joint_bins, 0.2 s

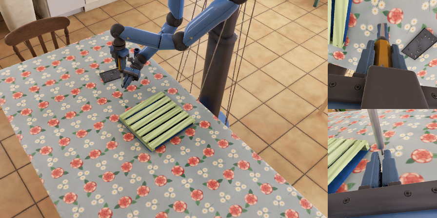R joints 14 -6 55 116 -50 43, 472 -156 87, 85 49 -18, 50 -87 0, 9. L joints -42 33 69 0 -102 57, 486 -150 250, 0 0 -100, 26 -97 0, 29. Torso joints 826. Base. Camera 1132 1090 1414, -41 -54 -74, -81 59 2

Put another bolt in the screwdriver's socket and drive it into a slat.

146 127 131 98 116 136 25 131 127 128 128 128 125 1 128 128 128 128
